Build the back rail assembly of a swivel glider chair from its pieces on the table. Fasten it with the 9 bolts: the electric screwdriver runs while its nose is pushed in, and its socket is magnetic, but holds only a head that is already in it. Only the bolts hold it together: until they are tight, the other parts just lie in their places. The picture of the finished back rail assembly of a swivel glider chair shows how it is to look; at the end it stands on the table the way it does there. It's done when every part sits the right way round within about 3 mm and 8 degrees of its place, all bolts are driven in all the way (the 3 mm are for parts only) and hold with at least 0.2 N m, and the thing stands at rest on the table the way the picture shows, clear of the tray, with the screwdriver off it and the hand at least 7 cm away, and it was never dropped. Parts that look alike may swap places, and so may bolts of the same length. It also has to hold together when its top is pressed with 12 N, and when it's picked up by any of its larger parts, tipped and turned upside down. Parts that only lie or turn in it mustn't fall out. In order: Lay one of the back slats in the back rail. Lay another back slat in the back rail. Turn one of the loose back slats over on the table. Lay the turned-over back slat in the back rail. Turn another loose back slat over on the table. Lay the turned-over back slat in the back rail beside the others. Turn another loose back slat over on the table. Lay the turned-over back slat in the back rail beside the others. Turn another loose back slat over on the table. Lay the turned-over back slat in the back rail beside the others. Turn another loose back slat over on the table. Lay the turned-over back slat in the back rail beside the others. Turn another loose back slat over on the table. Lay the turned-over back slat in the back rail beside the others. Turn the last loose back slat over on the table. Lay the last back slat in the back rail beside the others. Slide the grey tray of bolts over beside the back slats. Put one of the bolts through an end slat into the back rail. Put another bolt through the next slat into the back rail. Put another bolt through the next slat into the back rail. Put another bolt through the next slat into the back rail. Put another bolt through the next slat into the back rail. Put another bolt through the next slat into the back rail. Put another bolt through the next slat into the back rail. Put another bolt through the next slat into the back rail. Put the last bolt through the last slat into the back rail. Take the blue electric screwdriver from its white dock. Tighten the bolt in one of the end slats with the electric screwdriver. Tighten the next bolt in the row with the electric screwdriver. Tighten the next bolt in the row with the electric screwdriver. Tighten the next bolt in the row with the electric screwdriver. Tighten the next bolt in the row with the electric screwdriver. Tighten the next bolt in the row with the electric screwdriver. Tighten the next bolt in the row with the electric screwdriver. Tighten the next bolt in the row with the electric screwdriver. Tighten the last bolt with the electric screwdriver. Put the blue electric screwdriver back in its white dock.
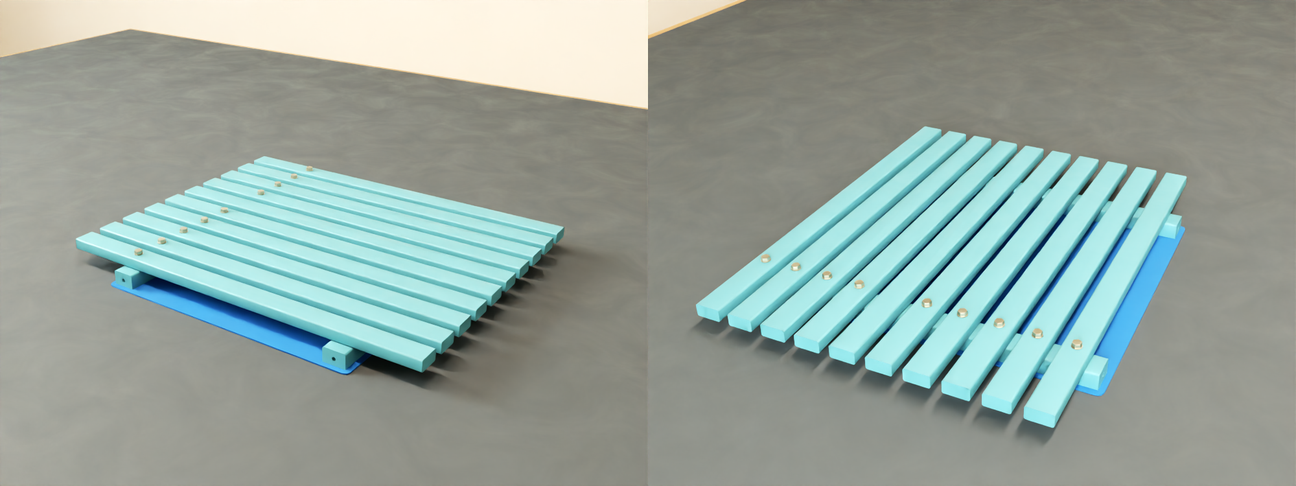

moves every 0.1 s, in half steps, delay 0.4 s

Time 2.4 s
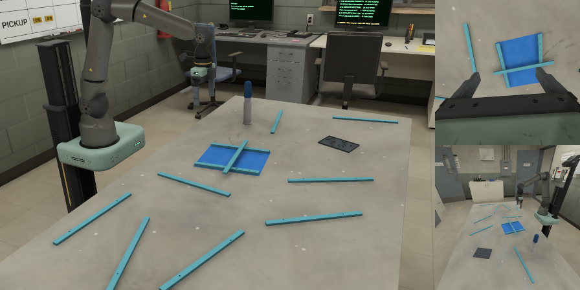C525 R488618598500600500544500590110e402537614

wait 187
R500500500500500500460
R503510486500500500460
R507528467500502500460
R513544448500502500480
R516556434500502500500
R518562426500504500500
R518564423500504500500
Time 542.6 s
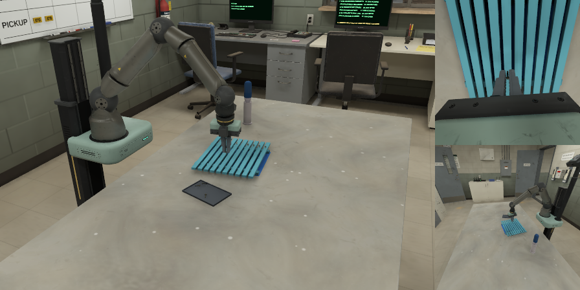C525 R509670595502600506596500473006e449559634

R516496581465504512500
R517496578466504511500
R513506561474504508500
R505520535485502506500
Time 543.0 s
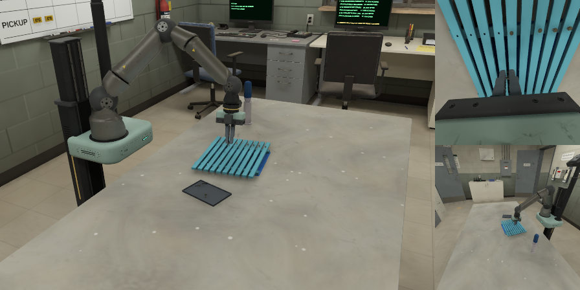C525 R512669614493598479595501470006e448563659

R501524516
R502514506498500501500
hold
hold
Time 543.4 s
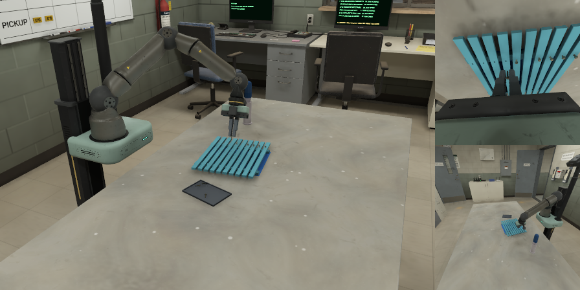C525 R515670629485590459594500467006e448574679

hold
hold
hold
hold
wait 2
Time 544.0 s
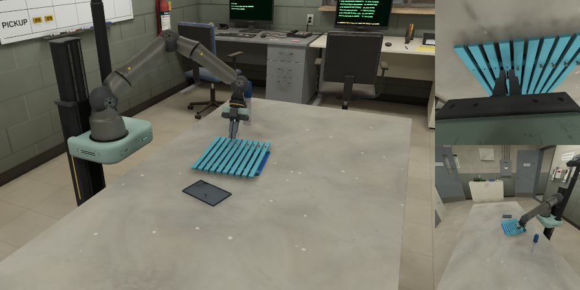C525 R515672630484589457594500467006e449577682

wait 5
R500504500
R500512500
R500514500
R500512500
R500508500
R499506498
hold
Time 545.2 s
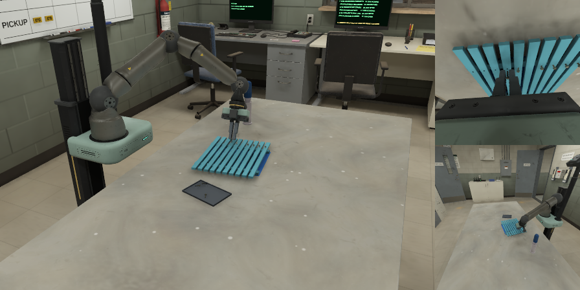C525 R515674630484589457594500467006e449578682

hold
hold
hold
hold
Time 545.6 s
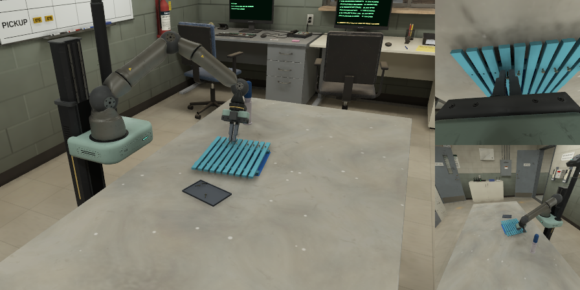C525 R515676630484589457594500467006e450579682

hold
hold
hold
hold
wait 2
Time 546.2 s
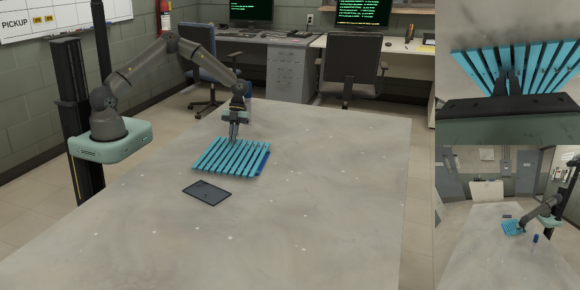C525 R515676630484589457594500467006e450579682

hold
hold
hold
hold
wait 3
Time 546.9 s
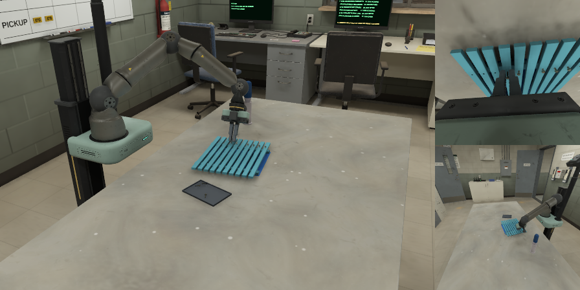C525 R515676630484589457594500467006e450579682

hold
hold
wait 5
R498502501
R498506501
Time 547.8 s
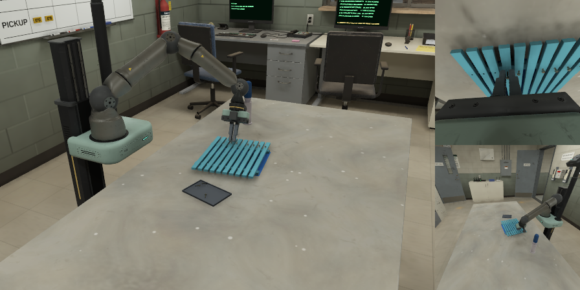C525 R515676630484589457594500467006e450579682

hold
R500502500500500500514
R500500500500500500503
R500498500
R499484498502498499500
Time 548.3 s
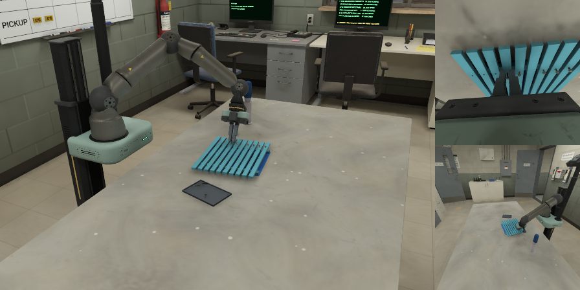C525 R515676630484589457594500467006e450579682

R499466496503494498500
R498468487506484498500
R496484476511472498503
R494494470513468498500
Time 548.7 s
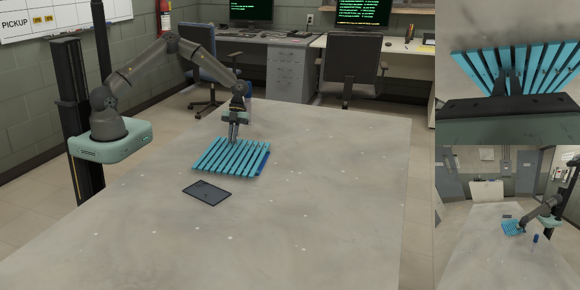C525 R515676630484589457594501467008e450579682

R494496470513466498500
R494498470516466499500
R493498471516466499500
R494498470514466500500
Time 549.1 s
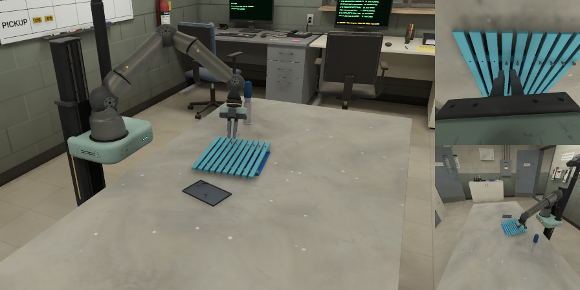C525 R514670626493592461598500482011e446571678

R493498471514466503500
R493500471515466504500
R493500471515466504500
R492500470515466504500
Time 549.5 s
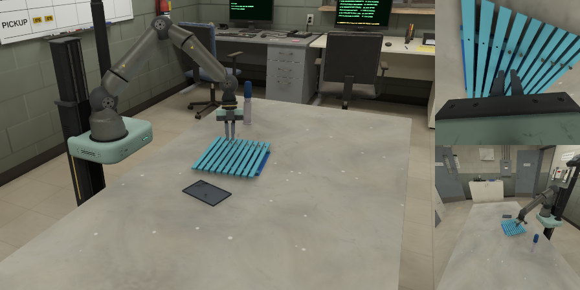C525 R513670620503596471600500509011e444561666

R490500471513466505500
R490498471513466505500
R490500471512466507500
R489500469513466508500
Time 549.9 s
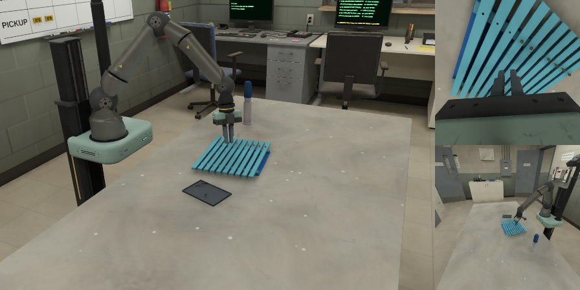C525 R511670613506598483594500535011e443555652

R490500471513464508500
R489500469511466509500
R487500470511466512500
R487500470511466512500
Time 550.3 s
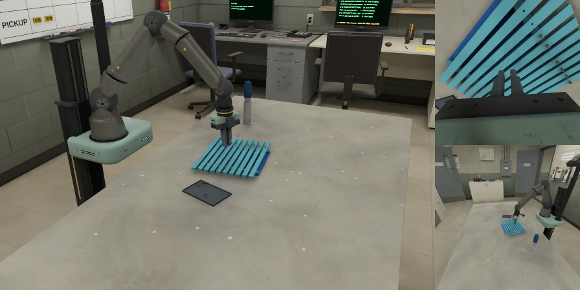C525 R509670606504600494581500559011e442553640

R488500467508466512500
R488500467506466513500
R486500468506466513500
R485500467506466513500
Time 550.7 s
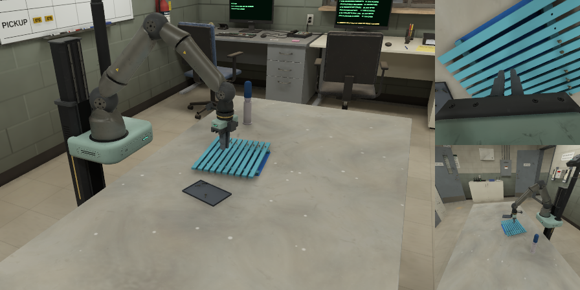C525 R506670600497600503562500578011e444554629

R488500467506466513500
R489500466505466514500e517520486
R486500466503466515500
R486500466501466516500
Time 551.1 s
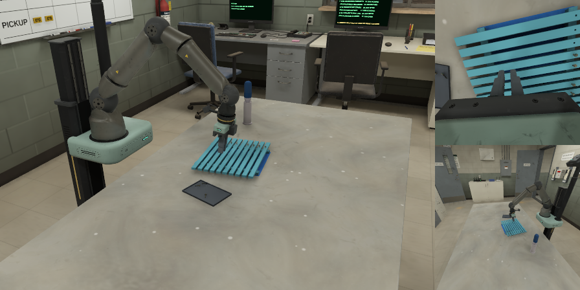C525 R503670592486599506539500592011e446557622

R487500463500466514500
R488500465500466514500
R487498463500466514500
R487498463498466516500
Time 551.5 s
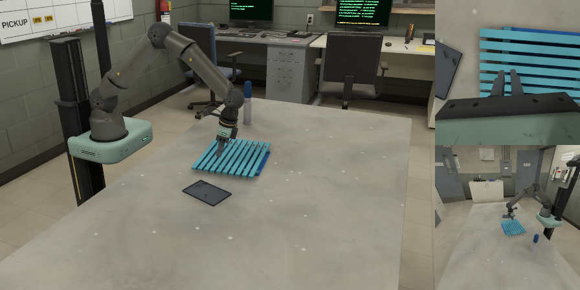C525 R500669585474596504513500599011e449561618

R488498465496466515500
R490500463495464513500
R489500462495464513500
R489498462495466513500
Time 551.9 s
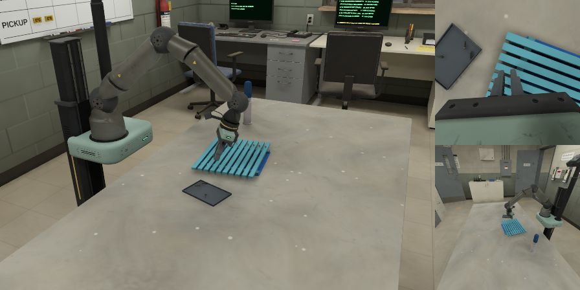C525 R497669576463593495487500599011e452565616

R490498463495466513500
R489500462492466513500
R490502461492466513500
R493502461491466511500
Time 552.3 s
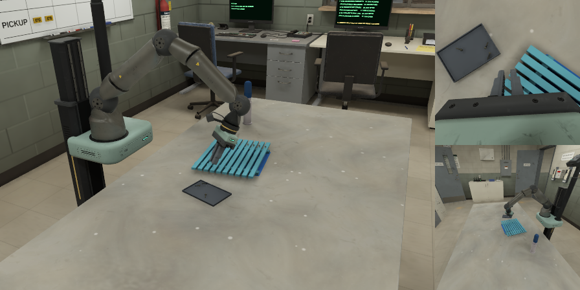C525 R495669568457588481460500592011e454567615

R493502461490466509500
R493500461490466509500
R493502461488466511500
R493504461487466509500
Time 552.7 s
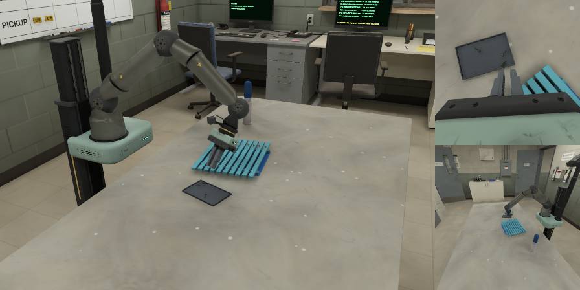C525 R492669559455582465437500578011e455568616

R494504463488464508500
R494506463487464506500
R496508462486466505500
R496508462485466506500
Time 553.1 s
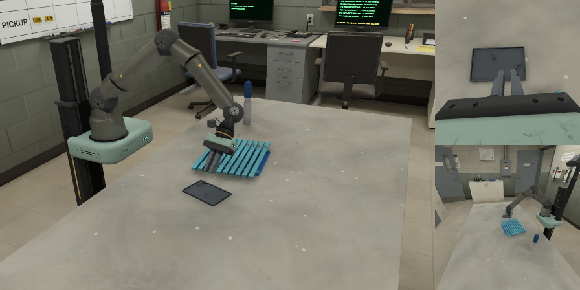C525 R491670550461575446419500559011e455567618

R497508463485466506500
R497508463485466503500
R495510465487468502500e517518537
R497518478491476501500
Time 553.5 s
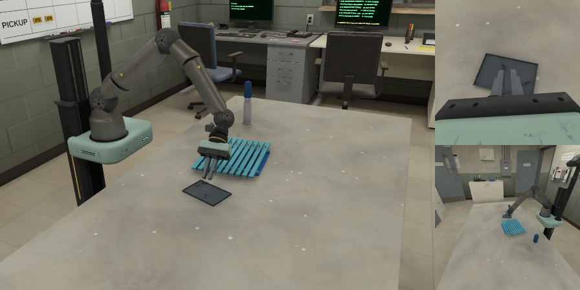C525 R490671541475567430406501535011e455567621

R499528488496486501500
R500522493
hold
hold
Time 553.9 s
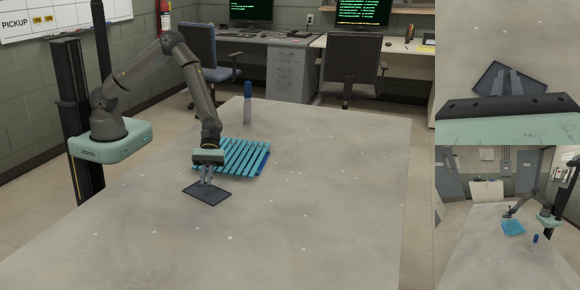C525 R489674534492559420401500511011e458570628

hold
hold
hold
hold
hold
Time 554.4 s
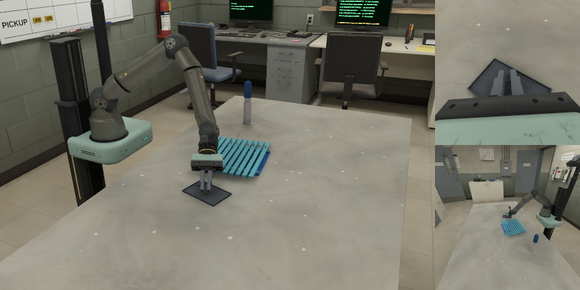C525 R489677532495558419400500507011e461574630

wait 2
R500502500
R500510500
R500516500
R500514500
R500510500
R500508500
R500506500
hold
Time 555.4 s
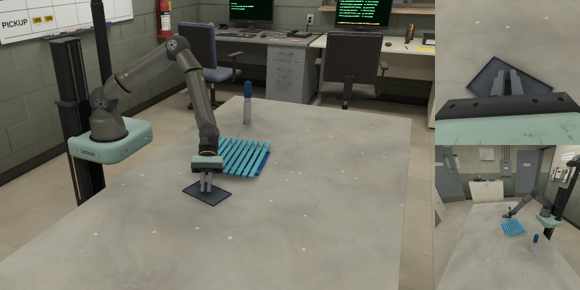C525 R489679532495558419400500507011e462575630

R500506500500500500500
hold
hold
hold
hold
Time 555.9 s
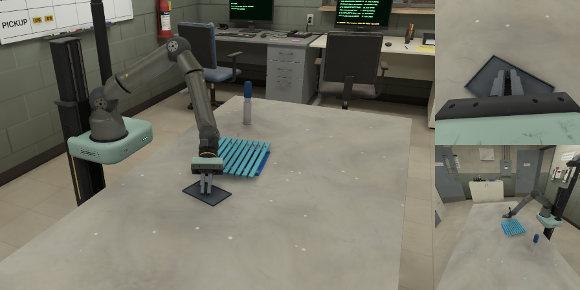C525 R489680532495558418400500507011e463577630

R500502500
R500500500500500500489
hold
hold
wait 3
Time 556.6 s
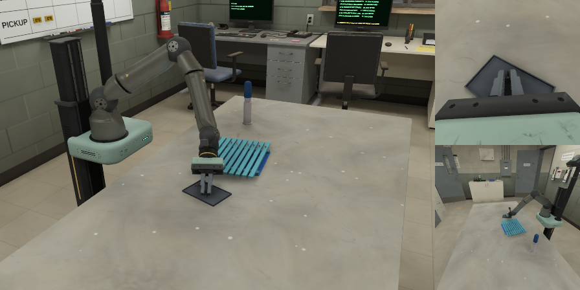C525 R489680532495557418400500507006e463577631

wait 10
R498496501
R499480506503500501500
R502462513507500500500
R507458539518502498500
R514466568529506497500
R515476579534506496500
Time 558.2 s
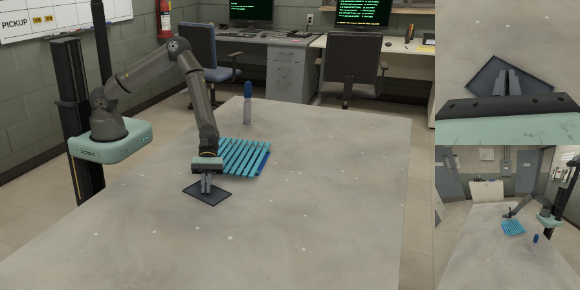C525 R489680533495557418400500507006e463577631

R515484584537506497500
R515490586538506496500
R515496586539508493500
R517498585539508493500
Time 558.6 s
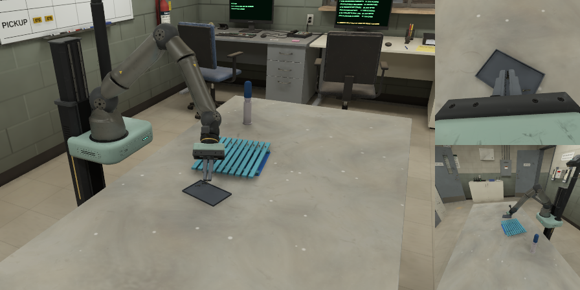C525 R491671543494570429400501509006e453564627

R517500585537506494500
R517502585536506493500
R517504585538506491500
R517504585538506491500
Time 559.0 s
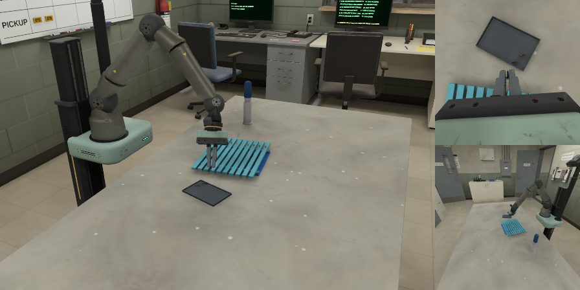C525 R494669563494587451401502515006e442554620

R518504587538508491500
R518502587538508491500
R518502587538506491500
R519500589537506490500
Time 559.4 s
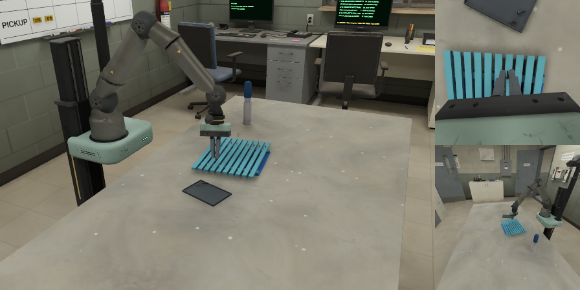C525 R498669581498597477402503519006e436551616

R520498588537508490500
R519498586537508490500
R519498586535508488500
R518496584534508489500
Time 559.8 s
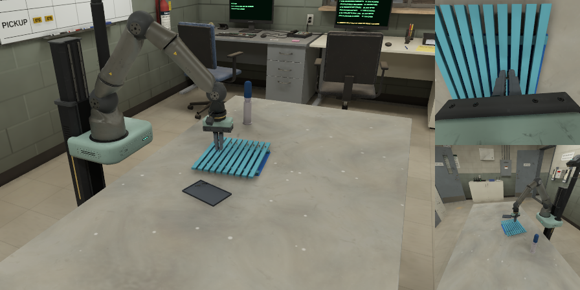C525 R502670601504600504403503525006e433550611

R516498574531506489500
R512514550523504492500
R506526527512504497500
R502520513506502498500
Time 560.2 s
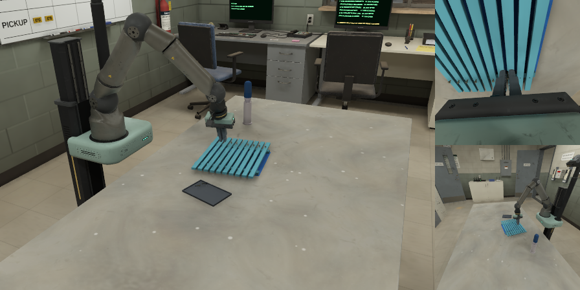C525 R506669620513595529405504531006e432551605

R499508503502500499500
hold
R500500500
hold
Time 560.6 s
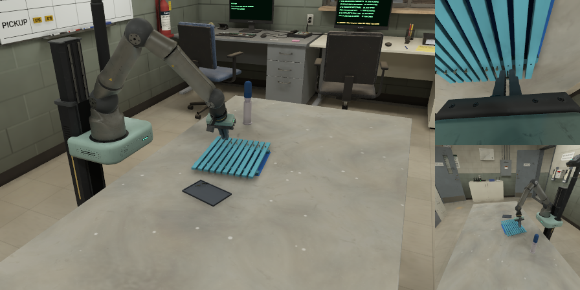C525 R508672630519589542406503535006e433555599

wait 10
R500506500
R500514500e509504503
R500516500
R500512500
